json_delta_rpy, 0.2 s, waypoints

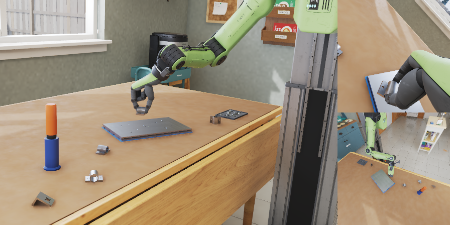R 423 -488 114, -8 -4 -100, 28 -96 1, 6, tips 15 30 124, 16 58 125, 6 45 62, -10 43 56. Base. Camera 1541 330 466, -82 -52 -25, -54 84 5

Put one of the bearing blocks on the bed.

{"arm": {"position": {"x": -6.3, "y": -19.6, "z": -11.6}, "rotation": {"roll": 0.0, "pitch": -0.8, "yaw": -6.2}, "grip": 0.00, "thumb": {"thumb_x": 1.0, "thumb_y": 12.7, "thumb_z": -3.2}, "index": {"index_x": 2.2, "index_y": -13.5, "index_z": -4.9}, "middle": {"middle_x": 0.0, "middle_y": 0.0, "middle_z": -0.2}, "ring": {"ring_x": 0.0, "ring_y": -0.8, "ring_z": 0.6}}, "base": {"forward": -0.4, "left": 0.0, "turn_left": 0.0}}
